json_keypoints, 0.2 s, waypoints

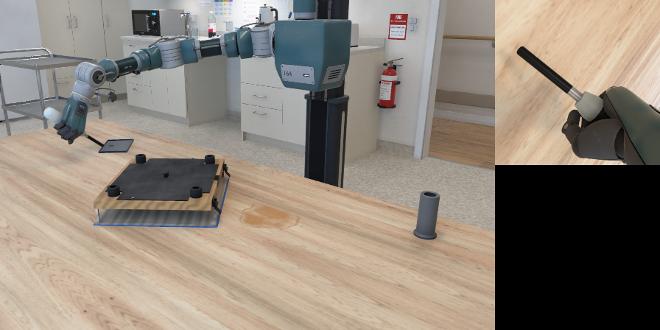R 712 -443 79, 42 -63 -65, 31 77 -55, 0, tips 35 64 102, 20 38 67, 5 37 67, -9 33 62, -22 32 59. Base. Camera 1328 961 472, -68 -66 -32, -69 72 -1
{"arm": {"points": [662.2, -367.3, 157.2, 709.1, -451.1, 84.6, 715.3, -435.7, 73.6], "thumb": [34.8, 64.3, 102.5], "index": [20.0, 38.3, 66.6], "middle": [5.3, 36.7, 67.0], "ring": [-9.0, 32.8, 62.5], "little": [-21.9, 31.9, 58.9]}, "base": [0.0, 0.0, 0.000]}

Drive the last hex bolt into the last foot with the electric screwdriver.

{"arm": {"points": [636.9, -416.1, 154.2, 678.1, -493.4, 71.5, 683.0, -477.1, 61.1], "thumb": [34.3, 64.7, 102.5], "index": [20.9, 45.9, 56.4], "middle": [5.0, 44.2, 60.5], "ring": [-10.3, 41.8, 54.6], "little": [-22.1, 40.0, 48.8]}}
